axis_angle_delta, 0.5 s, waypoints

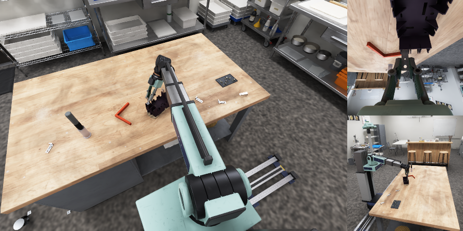R 695 -26 134, -21 56 -80, -94 -35 0, 17. Base. Camera 20 138 899, 52 -25 -82, -44 -90 0

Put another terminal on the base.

position: 0.1 -0.3 -1.0; rotation: -0.93 -0.36 0.02 2.0; gripper: 0.0
